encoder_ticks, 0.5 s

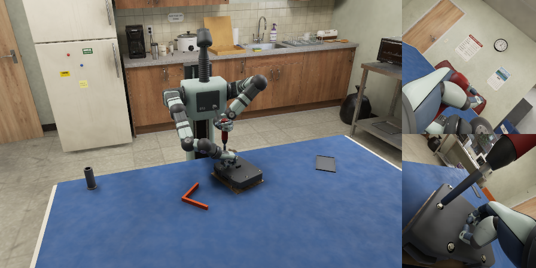R joints 100 3 7 37 -66 -41 -38, 594 -23 826, 0 24 -97, -1 97 24, 0, tips 15 30 90, 16 49 92, 5 37 62, -8 34 55. L joints 117 6 49 110 -13 93 32, 564 -65 1042, 68 -70 22, -69 -71 -13, 7, tips 15 -18 105, 15 -36 101, 5 -39 70, -9 -35 67. Torso joints 605. Base. Camera 1744 -461 1615, -87 22 -44, 26 97 -3
3180,2088,2129,2471,1297,1577,1619,0,15,30,90,16,49,92,5,37,62,-8,34,55,3384,2114,2608,3304,1898,3102,2409,7,15,-18,105,15,-36,101,5,-39,70,-9,-35,67,605,0,0,2048

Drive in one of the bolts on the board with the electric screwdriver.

3181,2087,2128,2472,1296,1578,1619,0,15,30,91,15,49,92,5,37,61,-8,34,55,3382,2103,2594,3299,1897,3105,2418,1,13,-33,104,18,-24,95,5,-36,61,-9,-33,55,605,0,0,2048
